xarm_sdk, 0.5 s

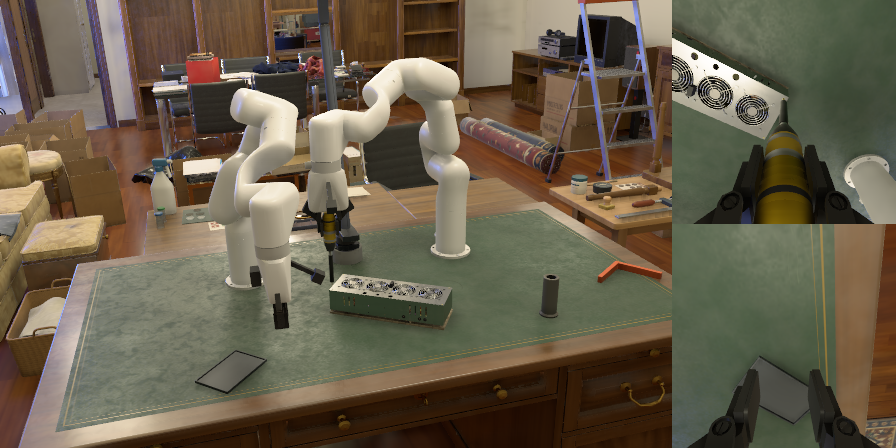R 566 -294 148, 0 3 -100, 99 -14 -1, 40. L 335 -123 254, 1 -1 -100, -12 -99 1, 32. Camera 1867 -446 856, -91 20 -36, 23 97 -5
right.set_servo_cartesian([565.7, -294.4, 148.3, -179.5, -1.9, 81.9])
right.set_gripper_position(382)
left.set_servo_cartesian([334.6, -123.5, 253.6, 179.6, -0.4, -7.0])
left.set_gripper_position(307)

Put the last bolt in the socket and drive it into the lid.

right.set_servo_cartesian([566.7, -297.7, 148.5, -180.2, -0.1, 81.4])
left.set_servo_cartesian([334.8, -123.5, 254.3, 179.7, -0.4, -7.0])
left.set_gripper_position(0)
